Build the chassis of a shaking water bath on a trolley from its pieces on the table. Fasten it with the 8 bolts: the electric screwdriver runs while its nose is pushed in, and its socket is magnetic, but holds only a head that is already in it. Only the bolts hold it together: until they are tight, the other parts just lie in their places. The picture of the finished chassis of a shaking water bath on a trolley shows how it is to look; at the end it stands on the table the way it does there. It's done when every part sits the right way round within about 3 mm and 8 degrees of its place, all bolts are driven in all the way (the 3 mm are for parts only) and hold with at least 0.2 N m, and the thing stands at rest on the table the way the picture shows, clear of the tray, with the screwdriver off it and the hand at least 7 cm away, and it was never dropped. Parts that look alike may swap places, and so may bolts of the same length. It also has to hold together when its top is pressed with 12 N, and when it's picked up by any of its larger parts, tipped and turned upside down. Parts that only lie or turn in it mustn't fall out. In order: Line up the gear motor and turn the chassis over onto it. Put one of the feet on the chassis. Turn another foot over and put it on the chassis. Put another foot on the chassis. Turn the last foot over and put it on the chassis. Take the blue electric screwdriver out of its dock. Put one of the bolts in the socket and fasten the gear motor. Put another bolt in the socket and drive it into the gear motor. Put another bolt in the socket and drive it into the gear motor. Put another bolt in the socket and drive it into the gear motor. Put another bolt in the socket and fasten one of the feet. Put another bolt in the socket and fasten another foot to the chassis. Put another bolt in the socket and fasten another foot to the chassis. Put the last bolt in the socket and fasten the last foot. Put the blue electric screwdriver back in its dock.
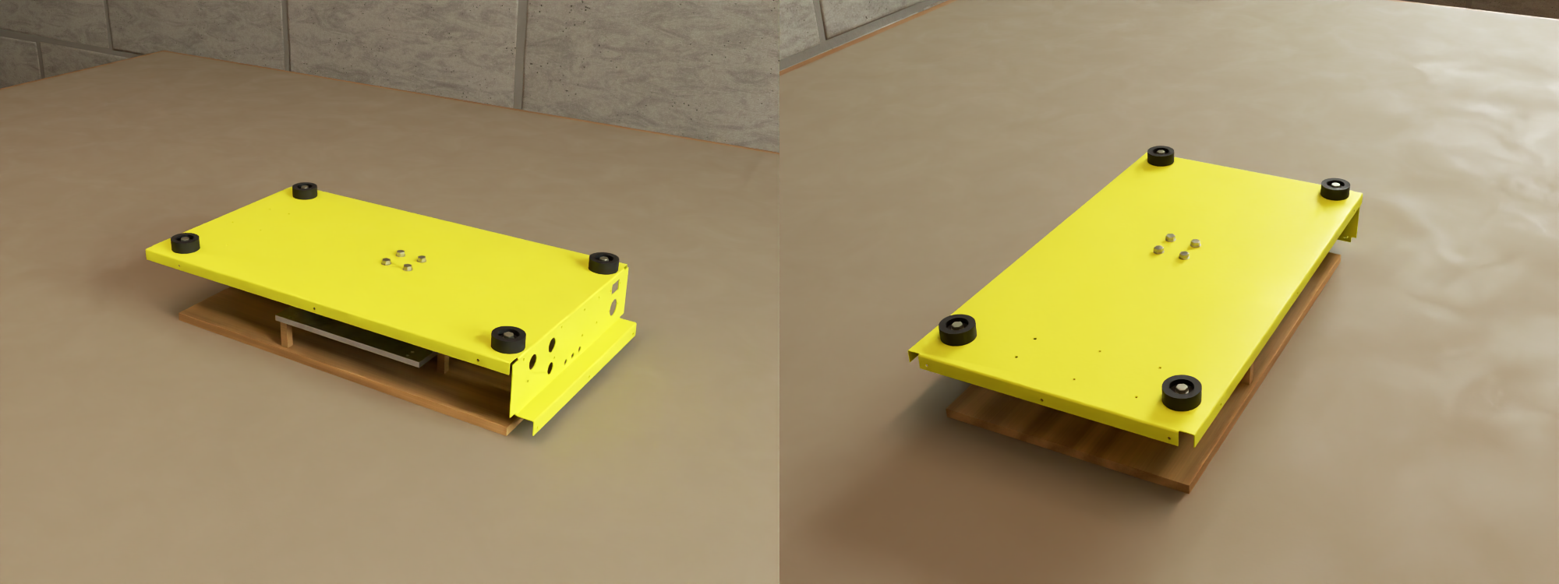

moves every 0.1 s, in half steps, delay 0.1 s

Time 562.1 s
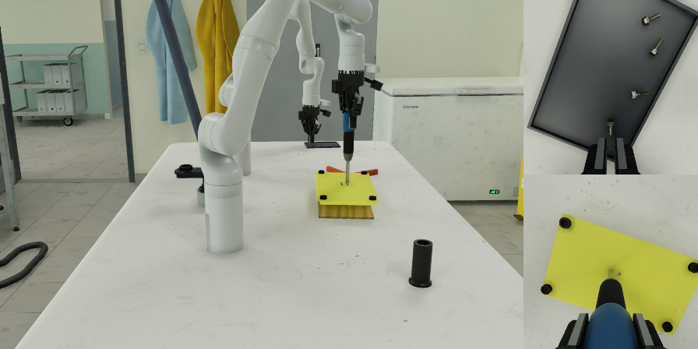C516 R561579643500600500521500402037e509474587 L550631825502600500545499411006e528493775

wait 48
L501502502
L503506501
L503510501
L502512499
L500510500
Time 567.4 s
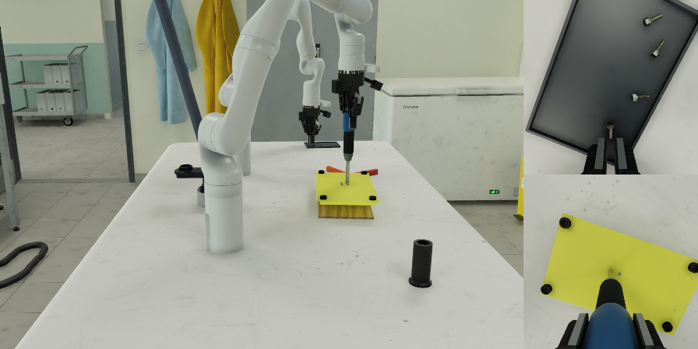C516 R561579643500600500521500402037e509474587 L551632825502600500545499411006e529494776

L500510500
hold
L504504500
L505502502
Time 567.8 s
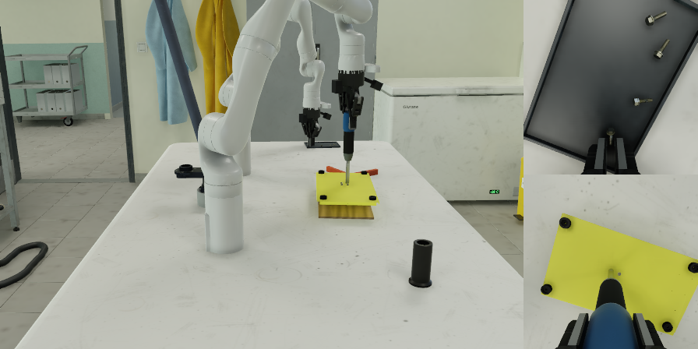C516 R561579643500600500521500402037e509474587 L551634825502600500545499411006e529495777

L505506502
L503506501
hold
L502506499
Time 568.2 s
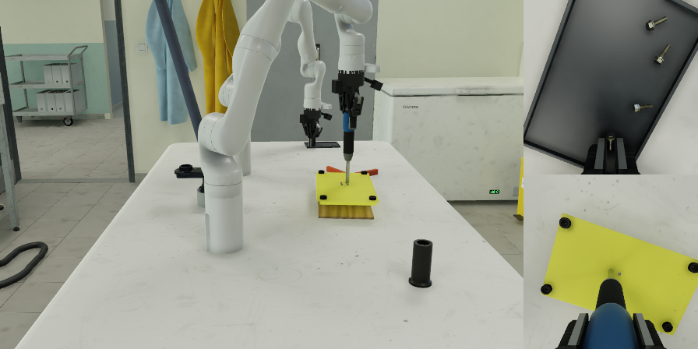C516 R561579643500600500521500402037e509474587 L552634826502600500545499411006e530496777

hold
L502506499500500500495
hold
hold
L500506500
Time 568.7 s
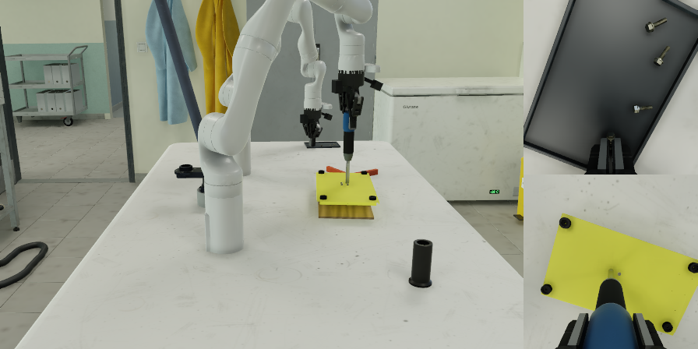C516 R561579643500600500521500402037e509474587 L552634826502600500545499411002e530496777

L500500500
hold
L498498501
L498502501
L498494496500502500500
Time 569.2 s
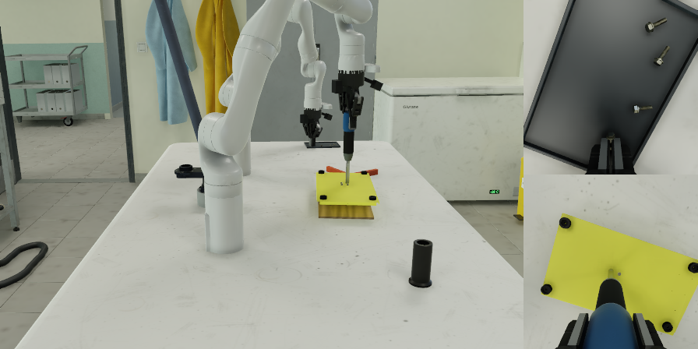C516 R561579643500600500521500402037e509474587 L552634826502600500545499411002e530496777

L502480490498504501500
L506470472496512500500
L506470447490526498500
L506478425487534498500
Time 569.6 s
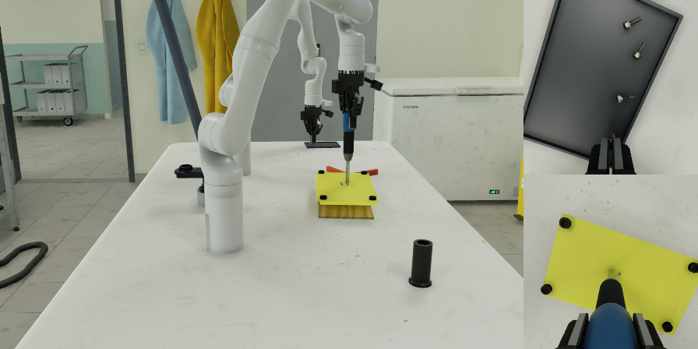C516 R561579643500600500521500402037e509474588 L553629819502600496535495406002e527492775

L508482421487538498500
L508486412483540498500
L508486403481542494500
L508486403482544491500
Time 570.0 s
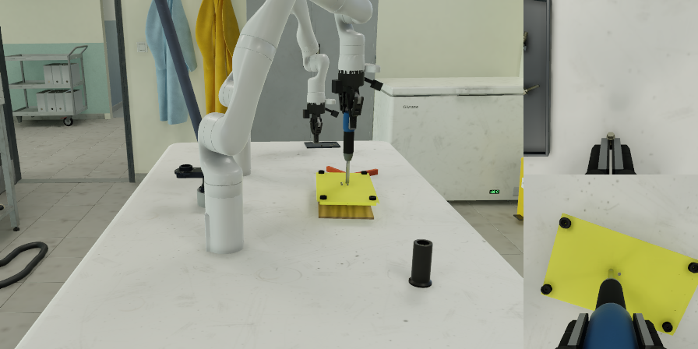C516 R561579643500600500521500402037e509474588 L555626801502599484506484401002e522487772

L506484404482544491500
L507484406482544491500
L512488406481542490500
L514490402480542488500
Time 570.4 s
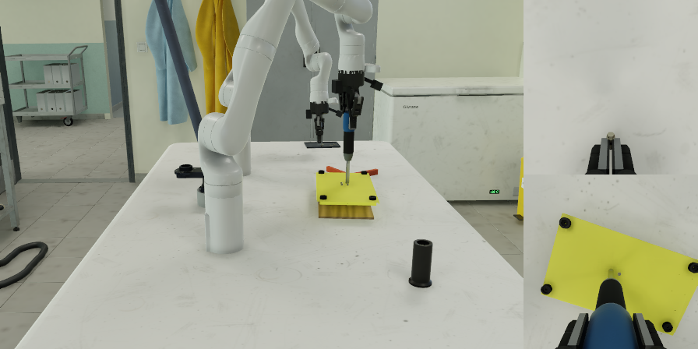C516 R561579643500600500521500402037e509474587 L557623779501596472472473408002e518484770

L513486400481542485500
L512486401483542484500
L508488403482542482500
L507488401479540482500
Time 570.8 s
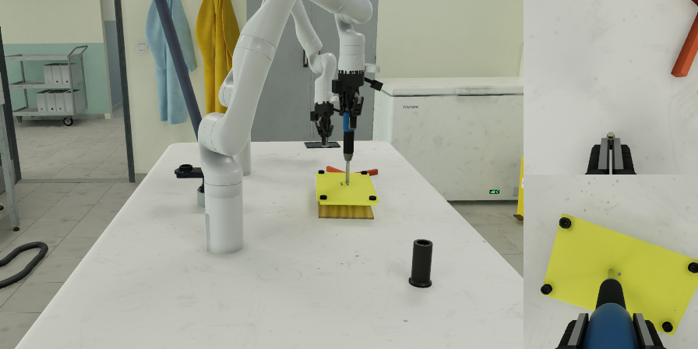C516 R561579643500600500521500402037e509474588 L560621757500591459441467426002e516483771

L512486401481540481500
L513482403483540480500e504506507
L511482409482538478500
L508482412481536476500
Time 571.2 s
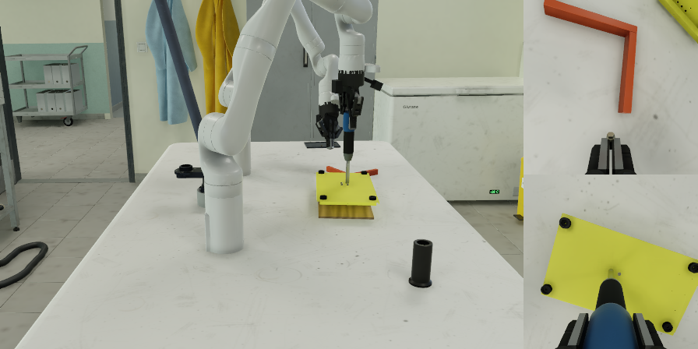C516 R561579643500600500521500402037e509474588 L563617736499585447417470452002e516484773

L508484417482534478500
L509484414483532477500
L507486406483534475500
L507486406481534472500
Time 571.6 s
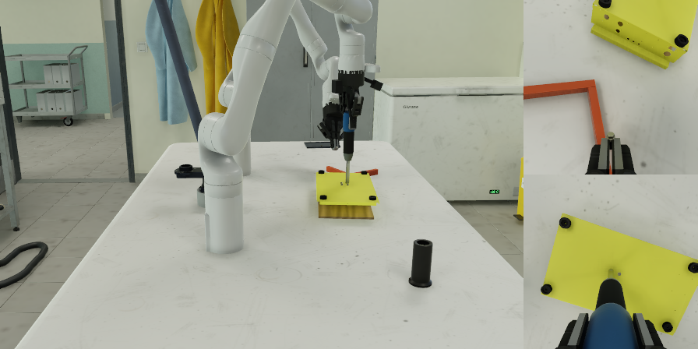C516 R561579643500600500521500402037e509474587 L564613716498578437404481479002e518488777

L506484409481532472500
L508484424484526474500
L505488445489518483500e515518512
L502494470493510490500
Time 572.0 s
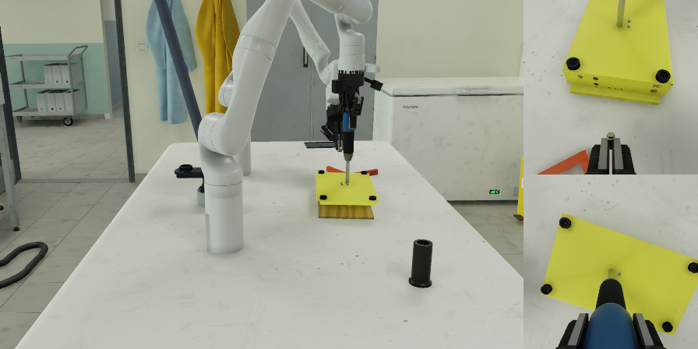C516 R561579643500600500521500402037e509474587 L565610699498571429400497501002e521493781

L502498487
hold
hold
hold
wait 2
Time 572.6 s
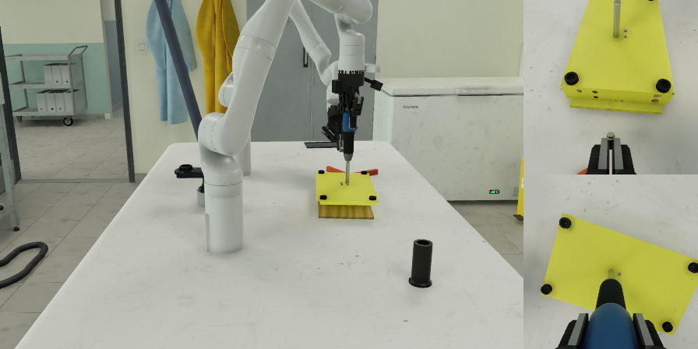C516 R561579643500600500521500402037e509474587 L566609698498570428400499502002e522494782

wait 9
R498514496
R499512498
R499508498
R500500500
R502494499
R500492500
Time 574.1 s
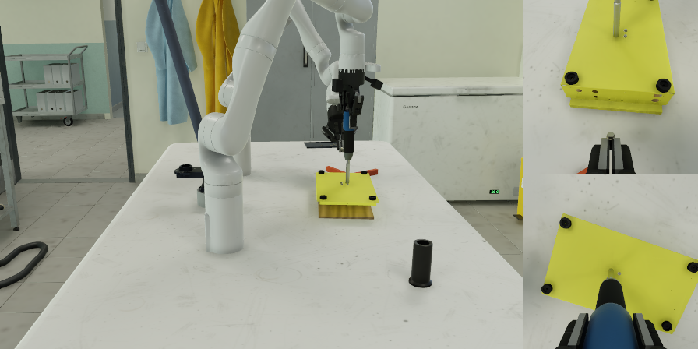C516 R561578643499600500521500402037e509474588 L566609698498570428400499502002e522494782

R499486498
R498476501500500500500
R498466505503500501500
R501468515512500501500
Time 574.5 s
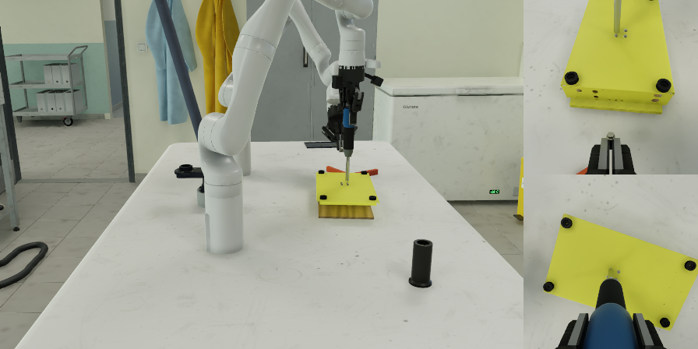C516 R560574644499600501521501402037e508473587 L566609698498570428400499502002e522494782

R503470519521500501500
R504472525529500499500
R504474529533500499500
R506474533538500500500
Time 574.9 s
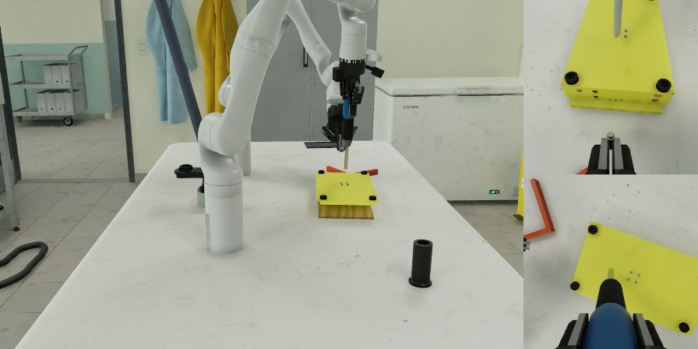C516 R561569649500598520521520404037e506470579 L566609698498570428400499502002e522494782

R509474534538500500500
R509472534538500500500
R507474535536500499500
R508480528531500499500
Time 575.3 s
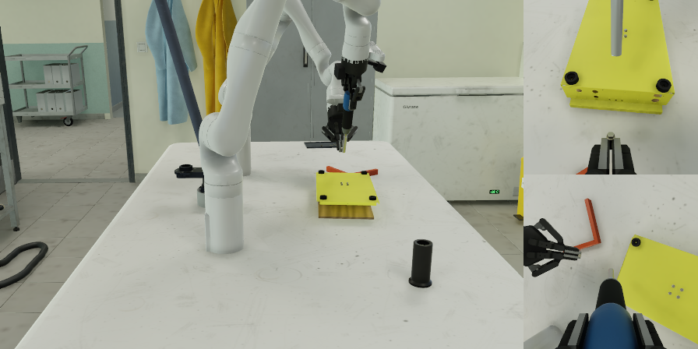C516 R563563657500589546521545413037e504468571 L566609698498570428400499502002e522494782

R504486521522500500500
R503492514513502500500
R499496512509500500500
R499500507
